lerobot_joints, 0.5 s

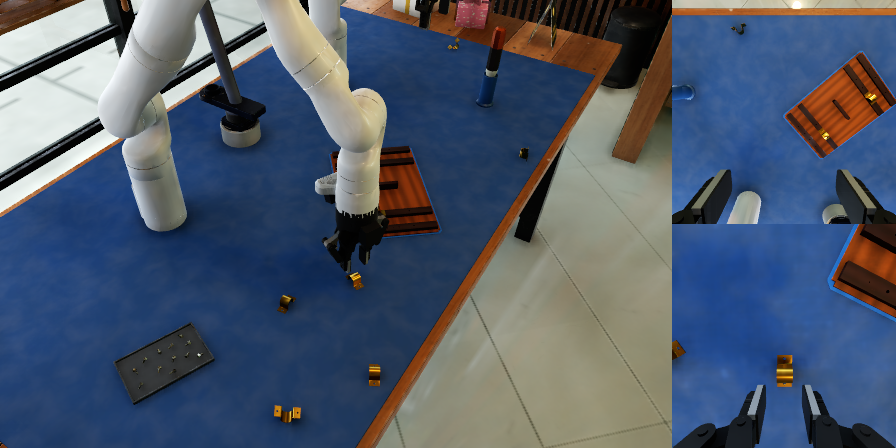R joints 2 38 -10 102 9 41 138, 510 -257 832, 0 1 -100, 41 91 0, 33. L joints -4 11 -31 87 6 83 154, 415 198 1113, 0 0 -100, 0 -100 0, 85. Camera 875 -878 1617, -40 60 -70, 83 55 0
{"right_j1.pos": 2.0, "right_j2.pos": 37.8, "right_j3.pos": -10.2, "right_j4.pos": 102.5, "right_j5.pos": 9.1, "right_j6.pos": 40.6, "right_j7.pos": 138.5, "right_grip.pos": 38, "left_j1.pos": -4.5, "left_j2.pos": 11.2, "left_j3.pos": -30.6, "left_j4.pos": 87.3, "left_j5.pos": 5.7, "left_j6.pos": 83.0, "left_j7.pos": 153.7, "left_grip.pos": 100}

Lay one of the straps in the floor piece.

{"right_j1.pos": 2.4, "right_j2.pos": 38.2, "right_j3.pos": -9.8, "right_j4.pos": 102.8, "right_j5.pos": 9.4, "right_j6.pos": 39.7, "right_j7.pos": 137.7, "right_grip.pos": 38, "left_j1.pos": -4.5, "left_j2.pos": 11.2, "left_j3.pos": -30.6, "left_j4.pos": 87.3, "left_j5.pos": 5.7, "left_j6.pos": 83.0, "left_j7.pos": 153.7, "left_grip.pos": 100}
